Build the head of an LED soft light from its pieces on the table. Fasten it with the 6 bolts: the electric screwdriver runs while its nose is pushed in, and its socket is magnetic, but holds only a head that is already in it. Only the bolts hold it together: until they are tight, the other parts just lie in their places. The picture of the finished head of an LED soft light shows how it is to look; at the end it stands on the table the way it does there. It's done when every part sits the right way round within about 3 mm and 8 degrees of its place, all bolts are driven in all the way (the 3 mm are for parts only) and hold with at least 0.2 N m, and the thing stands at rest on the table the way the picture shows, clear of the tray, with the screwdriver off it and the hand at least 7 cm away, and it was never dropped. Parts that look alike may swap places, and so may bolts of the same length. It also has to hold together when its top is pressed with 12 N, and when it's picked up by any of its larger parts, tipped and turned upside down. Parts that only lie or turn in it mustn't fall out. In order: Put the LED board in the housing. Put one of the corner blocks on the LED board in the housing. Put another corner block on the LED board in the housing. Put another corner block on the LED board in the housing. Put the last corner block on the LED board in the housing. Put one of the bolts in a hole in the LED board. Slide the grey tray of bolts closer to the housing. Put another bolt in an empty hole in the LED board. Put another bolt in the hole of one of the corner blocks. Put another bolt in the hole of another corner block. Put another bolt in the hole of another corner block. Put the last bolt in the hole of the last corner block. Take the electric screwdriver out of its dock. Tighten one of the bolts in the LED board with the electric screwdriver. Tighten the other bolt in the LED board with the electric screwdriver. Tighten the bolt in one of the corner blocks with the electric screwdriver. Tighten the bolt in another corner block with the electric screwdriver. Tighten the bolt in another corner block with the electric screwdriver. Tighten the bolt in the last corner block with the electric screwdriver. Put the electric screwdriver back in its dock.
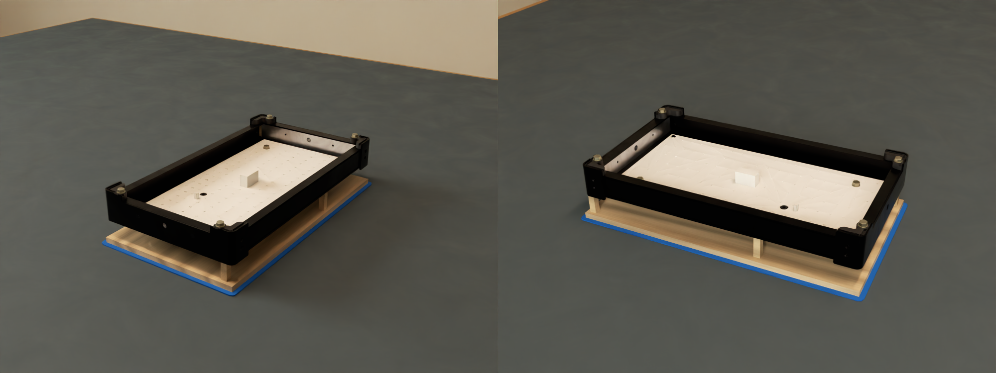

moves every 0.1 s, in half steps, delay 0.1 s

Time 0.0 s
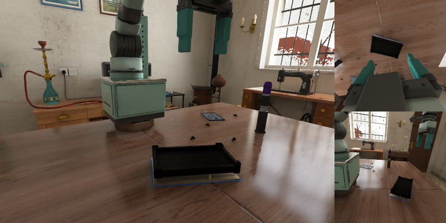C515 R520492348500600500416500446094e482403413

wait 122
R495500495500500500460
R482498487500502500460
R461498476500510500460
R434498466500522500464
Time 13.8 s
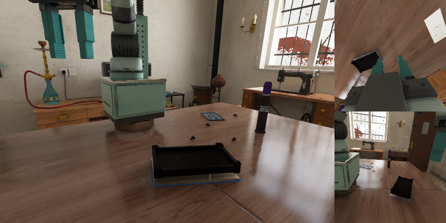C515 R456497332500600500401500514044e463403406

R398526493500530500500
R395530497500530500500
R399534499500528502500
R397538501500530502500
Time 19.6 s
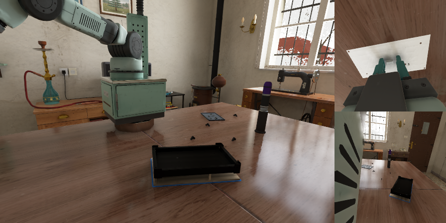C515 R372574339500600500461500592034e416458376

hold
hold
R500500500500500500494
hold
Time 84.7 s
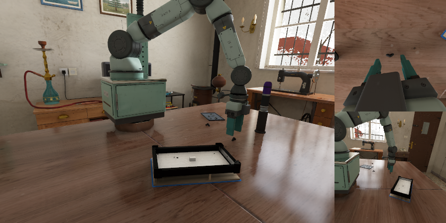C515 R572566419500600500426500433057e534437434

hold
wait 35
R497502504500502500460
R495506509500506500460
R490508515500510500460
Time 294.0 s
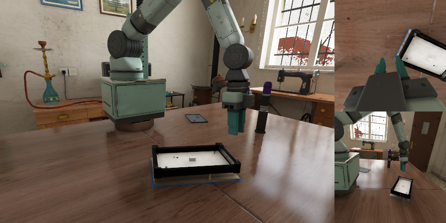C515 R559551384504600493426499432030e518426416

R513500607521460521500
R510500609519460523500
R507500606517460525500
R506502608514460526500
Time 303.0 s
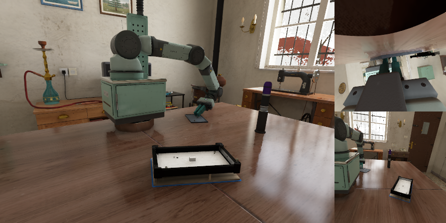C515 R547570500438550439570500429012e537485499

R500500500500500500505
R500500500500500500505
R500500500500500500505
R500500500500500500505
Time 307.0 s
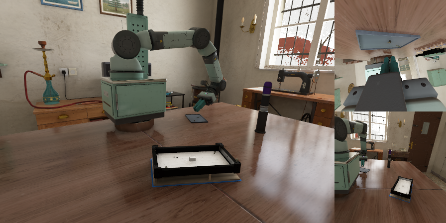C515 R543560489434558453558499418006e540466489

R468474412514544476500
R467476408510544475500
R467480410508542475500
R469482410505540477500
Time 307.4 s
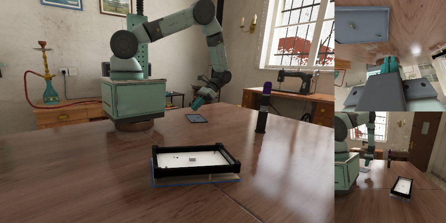C515 R536555470435574480529499404006e539442467

R467484408503540476500
R467486408503540476500
R467490406502540476500
R465492406498538475500
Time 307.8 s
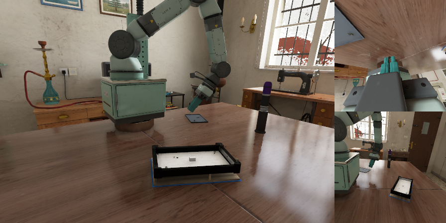C515 R529552451447585501499500400006e531428447

R463492406496538475500
R463494406495538477500
R464496404493540477500
R462496403491540476500
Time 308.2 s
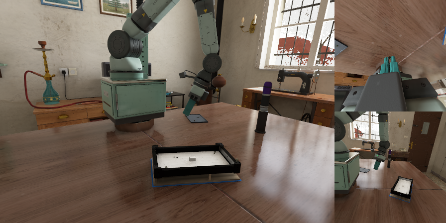C515 R522550430464593511471500404006e520419431

R464496404489540478500
R464496400487540478500
R462498397485542480500
R462500399483542479500
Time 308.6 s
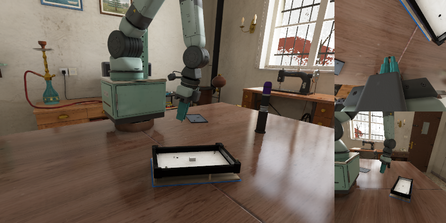C515 R514550409484598511444500417006e507414418

R462502397481542481500
R464502398481542481500
R463504395478544483500
R461506395476546484500
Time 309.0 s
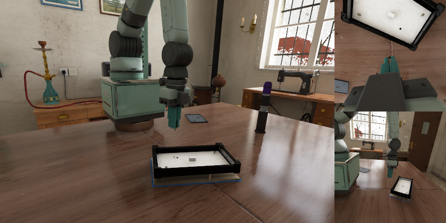C515 R507550388500600501421500438006e495413407

R462508397474546486500
R462510397471548488500
R464514402471548490500
R467518406473544494500
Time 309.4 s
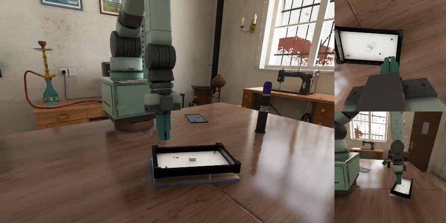C515 R499552366507598481405500468006e487415399

R475520426478534497500
R486520456488518498500
R495520481494506499500
R499518494
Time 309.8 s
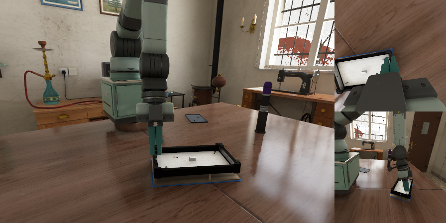C515 R494556353504594468401500488006e488421393

R500512500500500500500
hold
hold
hold
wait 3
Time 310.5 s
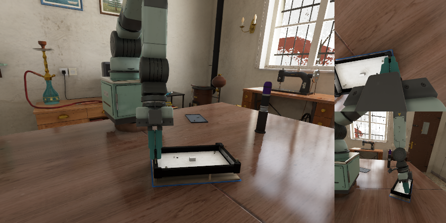C515 R494558353504594467401500489006e489423392

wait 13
R500502500
R500506500502500498500
R500506500
R500504500
hold
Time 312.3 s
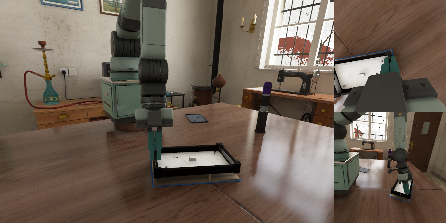C515 R494559353505595468401501489006e488424391

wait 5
R500502500
hold
R500504500
R500504500
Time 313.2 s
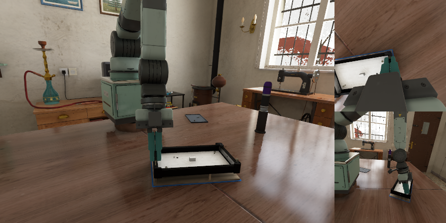C515 R494559353505595468401501489006e488424390

R500506500
hold
R500506500
R500506500
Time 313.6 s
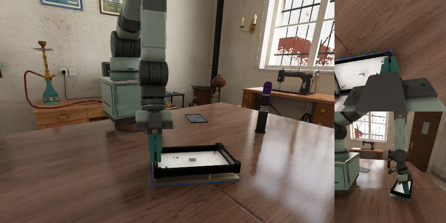C515 R494560353505595468401501489006e488425390

R500506500
hold
R500502498
R500502498
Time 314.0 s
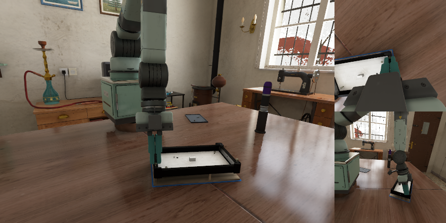C515 R494561353505595468401501489006e488426389

R500502500
R500504500
R500502500
hold
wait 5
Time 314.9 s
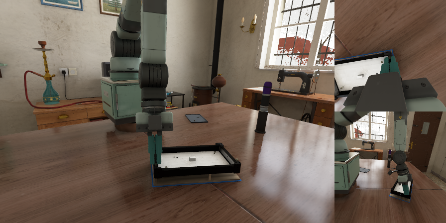C515 R494562353505595468401501489006e488426389

hold
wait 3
R500502500500500500515
R500502500500500500506
hold
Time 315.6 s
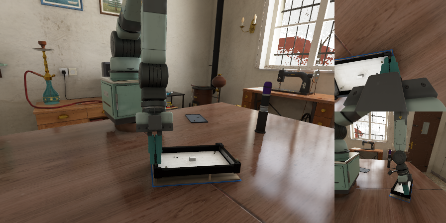C515 R494562353505595468401501489006e488426389

hold
hold
R500494500
R500488500500500500518
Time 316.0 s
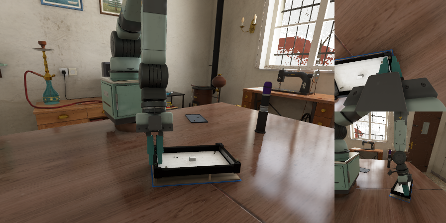C515 R494562353505595468401501489012e488427389

R500480500
R500480500
R500488500
R500496500
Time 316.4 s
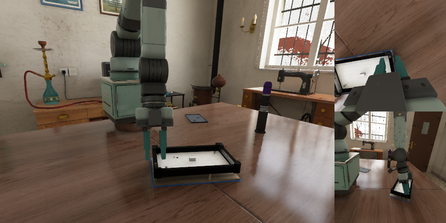C515 R494558353505595468401501489030e488424391

hold
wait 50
R500498500
R500488500
R502476502
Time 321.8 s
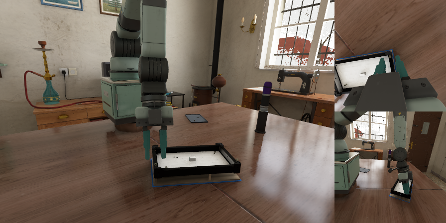C515 R494558353505595468401501489030e488423391

R511468506502498500500
R526468516504496501500
R542480532512486502500
R555490551520478503500
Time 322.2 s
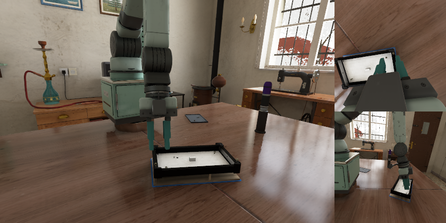C515 R498551355505595470401501486030e488418396

R557496563523472505500
R553496568523472507500
R550498572525472508500
R549500576525472508500
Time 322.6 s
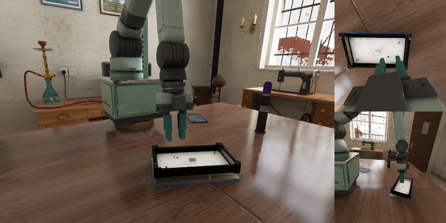C515 R509550368505599487406500467030e493416401

R547500580523472509500
R544500583523472511500
R544500585522472513500
R544502585522472513500
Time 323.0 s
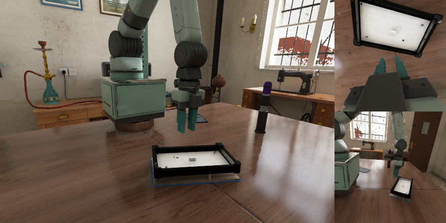C515 R519550386498600505414501448030e499416407

R542504585520472515500
R543504589520472515500
R543504593520470517500
R541504593518472517500
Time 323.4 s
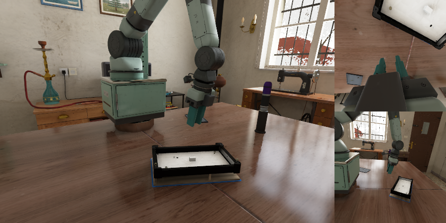C515 R528551404485597517427500432030e509419413

R539504595517472519500
R537506594517472521500
R536506596515472520500
R534508598513472520500
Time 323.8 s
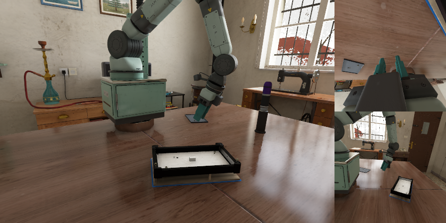C515 R536552424467591523443500418030e520424421

R532508596513472520500
R531510593513472522500
R531510593511472524500
R527510593509472524500
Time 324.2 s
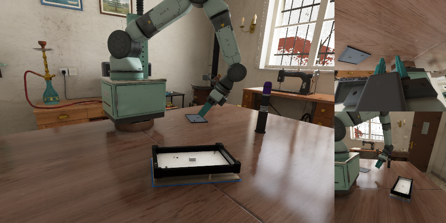C515 R542554444448582522461500408030e531433431

R525512595509472524500
R523514592507472523500
R519514588506474525500
R516514587504472525500
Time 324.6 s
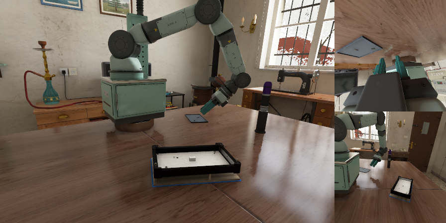C515 R547556464431571514480500402030e540446445

R512516585502472525500
R508520584502472525500
R502526581500474524500
R497530574501476522500
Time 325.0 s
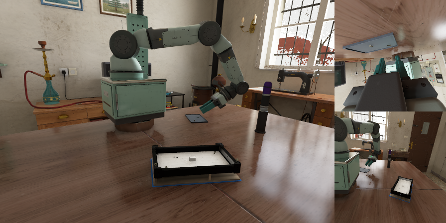C515 R549560482417556499501500400030e546464461

R492528553500484514500
R491526535499494506500
R495522518500498502500
R497518506
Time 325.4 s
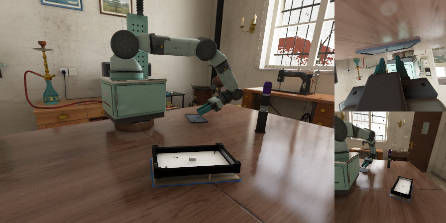C515 R548566492413549491510499401030e546480473

hold
hold
hold
hold
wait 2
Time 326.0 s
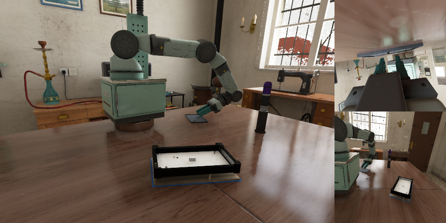C515 R548567493413548490511500401030e546482473

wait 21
R500502500500500500482
R500506500
R500510502500498498500
R500510502
R500508500
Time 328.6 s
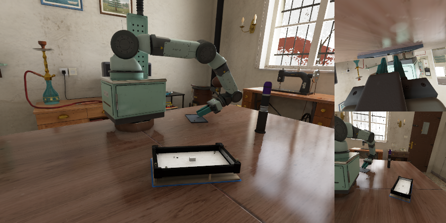C515 R548568493413549490511500401015e546483473

R500508500
R500508500
R500506500
R500504500
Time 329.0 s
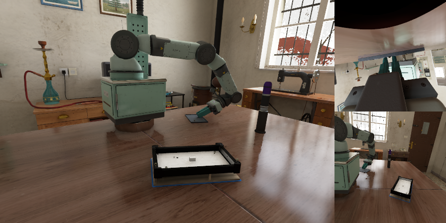C515 R548570493414549490512500401012e545484474

R500504500
hold
R500502500
R500504500
